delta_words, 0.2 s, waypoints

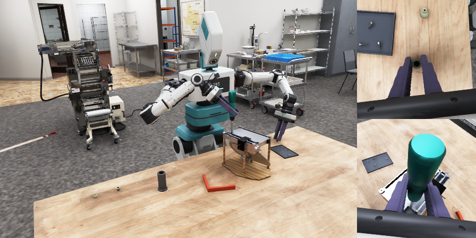R 269 465 1346, 74 63 -24, -31 0 -95, 30. L 590 743 1613, -32 93 -20, -53 0 85, 19. Base. Camera 768, -2 34 94, 100 5 0

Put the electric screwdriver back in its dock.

R down 3 near 1 tipaway 0 close 30 L up 4 close 19 B500500500
